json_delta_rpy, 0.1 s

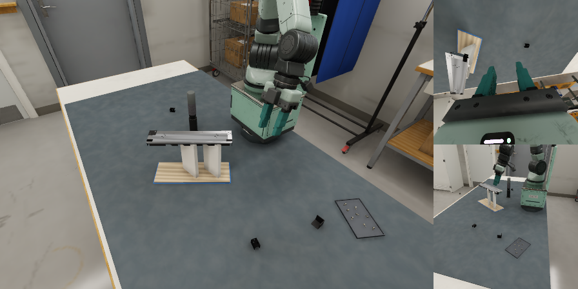R 264 293 1073, 30 7 -95, -6 100 6, 44. Camera 703 676 1482, -42 -64 -65, -84 55 0

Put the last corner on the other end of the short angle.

{"arm": {"position": {"x": -10.6, "y": 16.5, "z": -13.6}, "rotation": {"roll": -0.5, "pitch": -2.1, "yaw": 0.1}}}
